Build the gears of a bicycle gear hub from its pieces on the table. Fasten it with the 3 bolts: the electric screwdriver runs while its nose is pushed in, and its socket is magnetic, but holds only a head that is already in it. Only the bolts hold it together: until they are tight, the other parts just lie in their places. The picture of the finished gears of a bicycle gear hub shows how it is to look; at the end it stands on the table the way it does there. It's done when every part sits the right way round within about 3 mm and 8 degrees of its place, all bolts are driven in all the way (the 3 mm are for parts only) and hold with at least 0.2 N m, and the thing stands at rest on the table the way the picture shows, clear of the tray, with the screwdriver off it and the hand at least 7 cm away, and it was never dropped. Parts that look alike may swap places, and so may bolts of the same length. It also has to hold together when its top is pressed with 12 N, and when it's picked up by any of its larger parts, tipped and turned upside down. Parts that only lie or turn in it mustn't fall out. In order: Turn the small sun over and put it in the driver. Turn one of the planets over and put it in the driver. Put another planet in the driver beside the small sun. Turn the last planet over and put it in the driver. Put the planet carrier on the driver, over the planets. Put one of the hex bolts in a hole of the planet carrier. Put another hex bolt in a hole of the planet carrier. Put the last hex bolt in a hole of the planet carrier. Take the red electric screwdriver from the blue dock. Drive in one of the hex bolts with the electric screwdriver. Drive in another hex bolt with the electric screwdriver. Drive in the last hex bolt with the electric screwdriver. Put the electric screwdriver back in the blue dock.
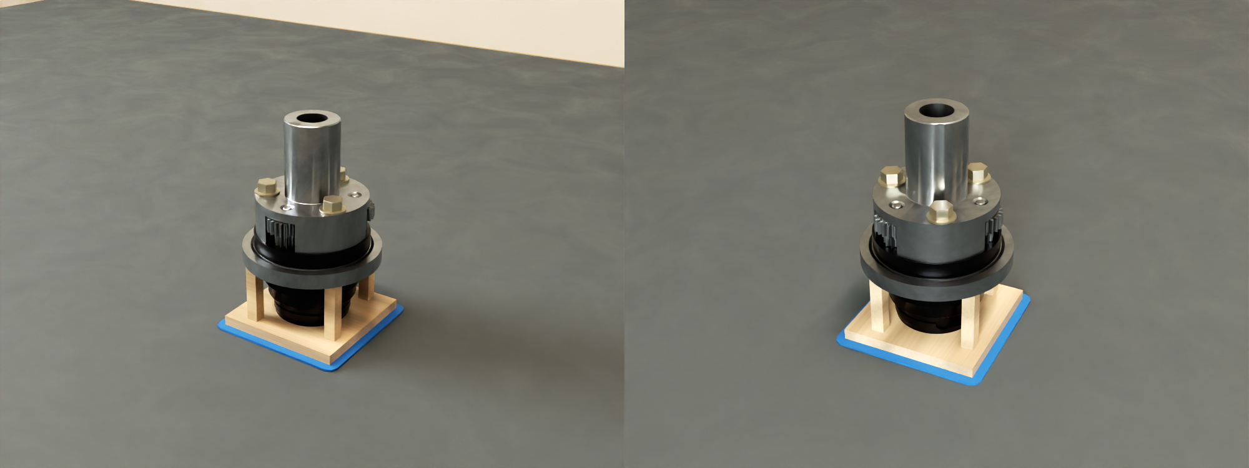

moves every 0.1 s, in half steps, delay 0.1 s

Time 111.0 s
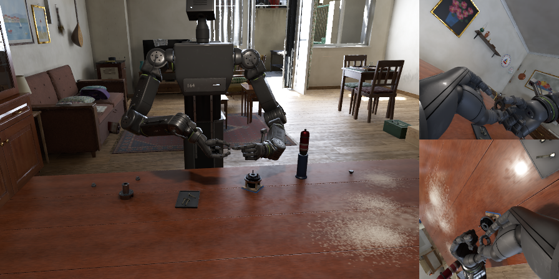C520 R515607523600501509502594466009t513524605i513556605m506537559r491535552l482533547e416597578 L523607524400499490490534594020t513483605i513439605m505464562r492466555l482467550e577604621

L476502500
L480500499500498500500
L484498499
hold
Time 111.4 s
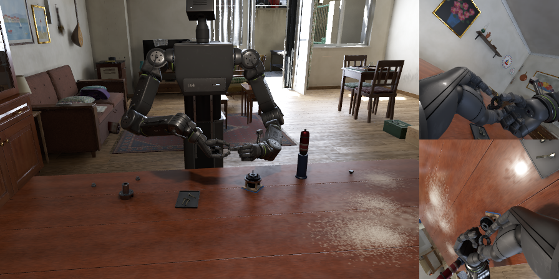C520 R515607523600501509502594466009t513524605i513556605m506537559r491535552l482533547e416597578 L520608523401499488488534593020t513483605i513439605m505464562r492466555l482467550e574605621

L494498501
hold
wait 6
L498498502498500500500
hold
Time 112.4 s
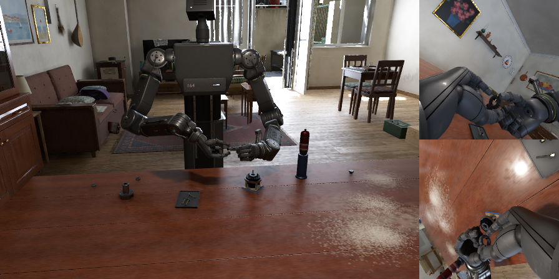C520 R515607523600501509502594466009t513524605i513556605m506537559r491535552l482533547e416597578 L519608523401499488488534593020t513483605i513439605m505464562r492466555l482467550e574606621

Rt501505499
hold
hold
hold
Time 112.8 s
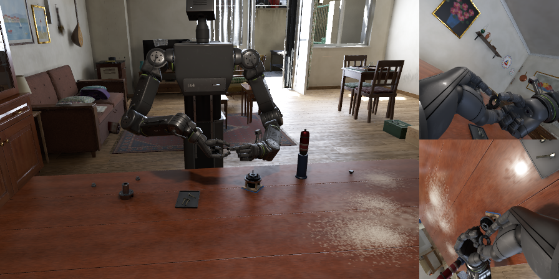C520 R515607523600501509502594466009t513524605i513556605m506537559r491535552l482533547e416597578 L519608523401498488488535593020t513483605i513439605m505464562r492466555l482467550e573606621

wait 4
Rt500505499 L498498502
L498498502502500500500
hold
L498498502
hold
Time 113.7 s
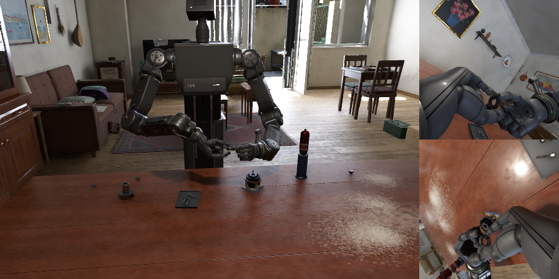C520 R515607523600501509502594466009t513524605i513556605m506537559r491535552l482533547e416597578 L519608523401498488488534593020t513483605i513439605m505464562r492466555l482467550e574606621

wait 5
Lt500495500i500503500
Lt499490500i500509500
Lt500488500i501512500
Lt500496499i500503499
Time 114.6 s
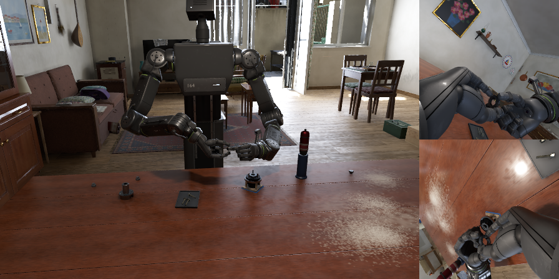C520 R515607523600501509502594466009t513524605i513556605m506537559r491535552l482533547e416597578 L518608523401498488488534593011t513477605i513444605m505464562r492466555l482467550e574606621

Li500502499m500500498r500500498l501500499
Lt500498499l501500498
Lt500496499i500503499m500500498
Lm500500498r500499498
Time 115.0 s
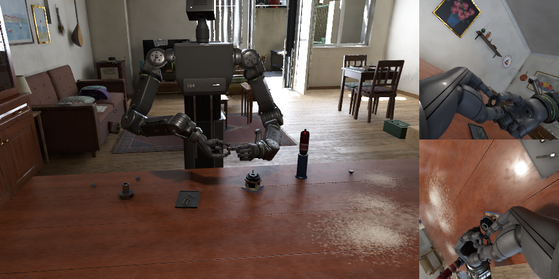C520 R515607523600501509502594466009t513524605i513556605m506537559r491535552l482533547e416597578 L518608523401498488488534593011t512477604i512444605m505463561r492466554l482467549e574606621

Ll500499499
hold
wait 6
Ri500496500
Rt500502500i500498500
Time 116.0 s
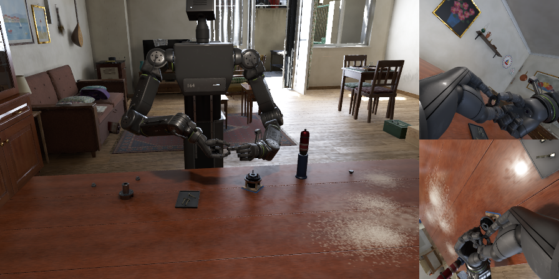C520 R515607523600501509502594466009t513524605i513556605m506537559r491535552l482533547e416597578 L518608523401498488488534593010t512477604i512444605m505463559r492466552l482466547e574606621

Rt500499500i500500499
Ri500501499
Rt500498500i500502500
Rt500498500i500503500
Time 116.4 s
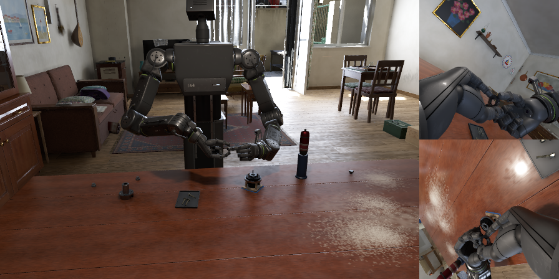C520 R515607523600501509502594466011t513523605i513557605m506537558r491535552l482533547e416597578 L518608523401498488488534593010t512477604i512444605m505463559r492466552l482466547e574606621

Rt500496500i500504500
Rt500494500m500500502r500500502l500500501
Rm500500503
Rl500500501
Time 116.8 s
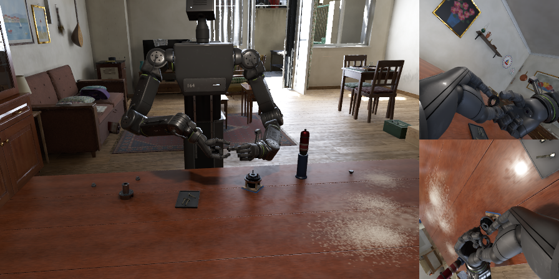C520 R515607523600501509502594466018t513518605i512561605m506536560r491535553l482533547e416597578 L518608523401498488488534593010t512477604i512444605m505463559r492466552l482466547e574606621

Rm500500502r500500502l500500501
Rl500500501
Rt500500499l500500501
Rr500499501l500500502
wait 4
Lt501496500
hold
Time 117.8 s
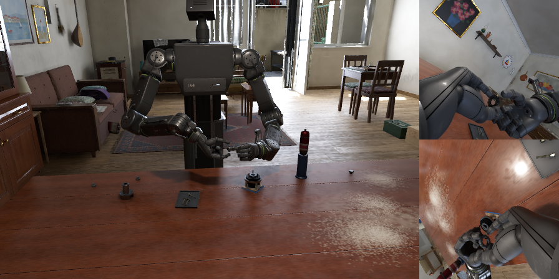C520 R515607523600501509502594466020t513517604i512562605m506536562r491534556l482533550e416597578 L518608523401498488488534593010t512477604i512444605m505463559r492466552l482466547e574606621

hold
hold
Lt500497499
hold
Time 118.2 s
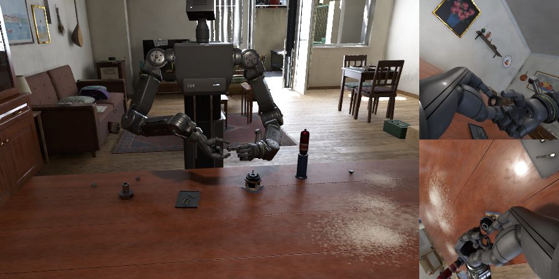C520 R515607523600501509502594466020t513517604i512562605m506536562r491534556l482533550e416597578 L518608523401498488488534593010t513476605i512444605m505463559r492466552l482466547e574606621

hold
hold
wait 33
Li501503500
hold
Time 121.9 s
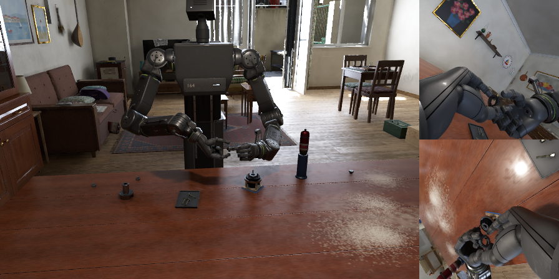C520 R515607523600501509502594466020t513517604i512562605m506536562r491534556l482533550e416597578 L518608523401498488488534593010t513476605i512444605m505463559r492466552l482466547e574606621

hold
hold
hold
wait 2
R494500501e493494497 L504498501
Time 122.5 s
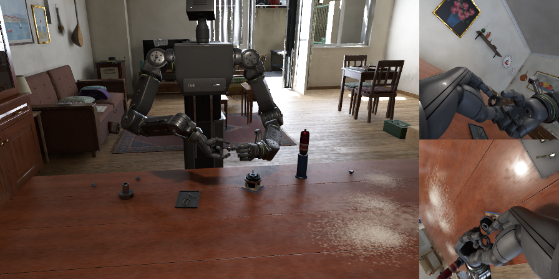C520 R515607523600501509502594466020t513517604i512562605m506536562r491534556l482533550e416597578 L518608523401498488488534593010t513476605i513444605m505463559r492466552l482466547e574606621

R488500502 L511498502
R476500500498498500500 L521494503
R464500500494496501500 L531486503
R453500500490492504500 L535470504500500498500
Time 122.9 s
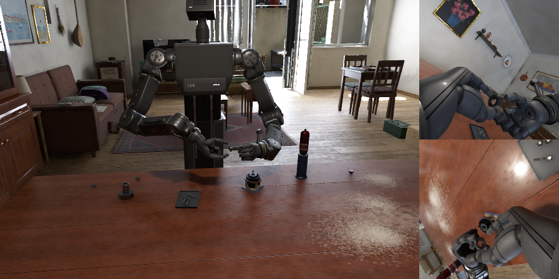C520 R513607523600501509502594466020t513517604i512562605m506536562r491534556l482533550e414596578 L521607523401499488488534593010t513476605i513444605m505463559r492466552l482466547e574605621

R449500500485486509500 L536454506499502496500
R451500500480478512500 L529438505499502492500
R455500499472474515500 L519424503498502490500
R462500500468470516500 L511414502498502490500
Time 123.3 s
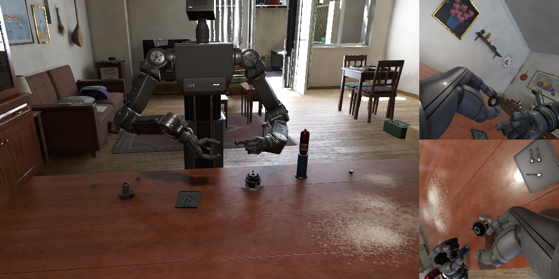C520 R505608523598507517501591458020t513517604i512562605m506536562r491534556l482533550e409594579 L526600524401501489490534593010t513476605i513444605m505463559r492466552l482466547e580602622

R464502502466468516500 L505410503498502490500i500503499
R464502502466468516500 L501410506498504488500
R466500502466468516500 L501418506498504486500
R466500502467468518500 L503430508499506480500e571432474
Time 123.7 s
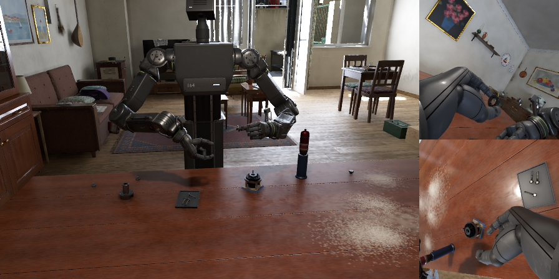C520 R499608523593520531502581442020t513517604i512562605m506536562r491534556l482533550e405590577 L527586524401508490494535593010t513476605i513444605m505463559r492466552l482466547e590596621

R464500504467468518500 L508448509498506474500
R464500502467468518500 L512466510496508466500
R464500502467468518500 L514482512495510460500
R464500502467468518500 L515492514495510456500
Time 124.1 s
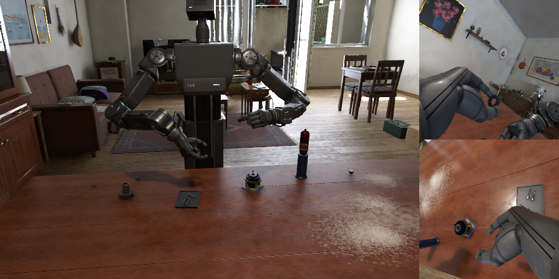C520 R493609524582538543507568427020t513517604i512562605m506536562r491534556l482533550e400586575 L528579526403526494504537593010t513476605i513444605m505463559r492466552l482466547e604581616

R464500502467468518500 L515498514494512454500e551414477
R464502502468468518500 L515502514494512452500
R464502504468468518500 L514504512494512452500
R466502504466468516500 L515504514494510452500
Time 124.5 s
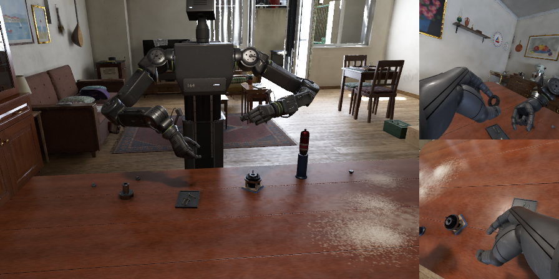C520 R487610524571552548514556419020t513517604i512562605m506536562r491534556l482533550e398583575 L530579527411546498518537591010t513476605i513444605m505463559r492466552l482466547e610571614

R466502506466468516500 L516502513496510452500
R468502505466468516500 L516500513496510452500
R468500505467468518500 L516500511496512452500t501496499
R468500505467468518500 L514502510494512452500
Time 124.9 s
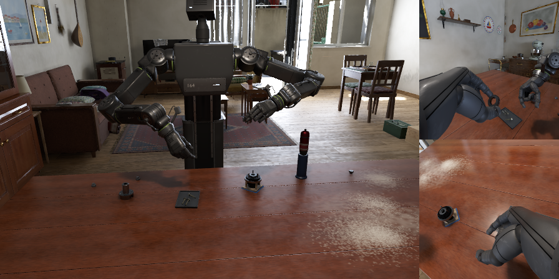C520 R481611525557567548524542413020t513517604i512562605m506536562r491534556l482533550e395580575 L533581529427568502533533589010t513476605i513444605m505463559r492466552l482466547e614560611

R469498507467468518500 L512502510494512450500
R467500508467468518500 L510502512494510450500t500497499
R467500508467468518500 L512502512494510452500
R465500508467468518500 L512502512494510452500
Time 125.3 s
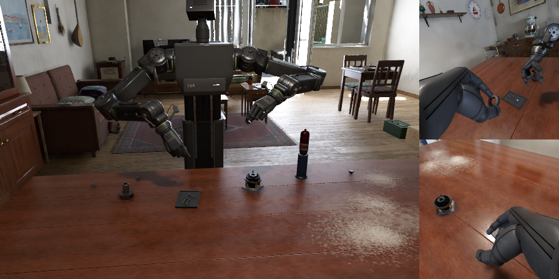C520 R475612525539582542538527412020t513517604i512562605m506536562r491534556l482533550e390577576 L536582531450587503548524585010t513476604i513444605m505463559r492466552l482466547e615555608

R465500508468466518500 L512504512496512452500
R465500508468468518500 L512504512496512452500
R465502508466468516500 L512504512496512452500
R465502508466468516500 L512504510494510454500
